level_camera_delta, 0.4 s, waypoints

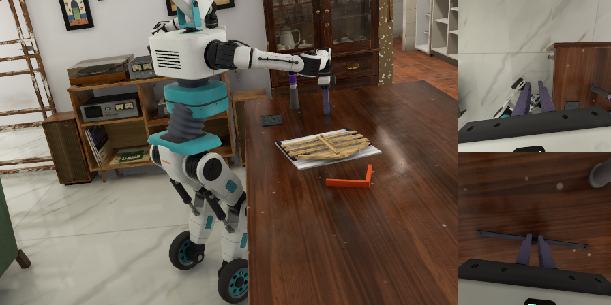R 377 642 1985, 1 100 0, 28 0 96, 17. L -116 398 2279, 0 100 0, 99 0 11, 20. Base. Camera 663, -5 37 93, 99 13 0

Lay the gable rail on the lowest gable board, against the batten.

R499468497500501500484 B500500500
